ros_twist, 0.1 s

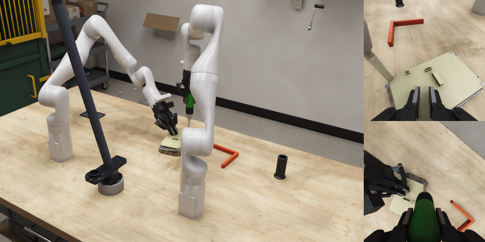R 497 -57 219, 0 2 -100, 59 -80 -1, 35. L 447 2 60, -19 -72 -66, -96 26 -1, 14. Camera -912 -861 917, 77 46 -45, 52 -85 2

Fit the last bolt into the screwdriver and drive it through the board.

right_twist: {linear: {x: 0.000, y: 0.001, z: -0.020}, angular: {x: 0.00, y: 0.00, z: 0.00}}
right_gripper: {position: 0.026}
left_twist: {linear: {x: 0.000, y: 0.000, z: 0.000}, angular: {x: 0.00, y: 0.00, z: 0.00}}
left_gripper: {position: 0.014}
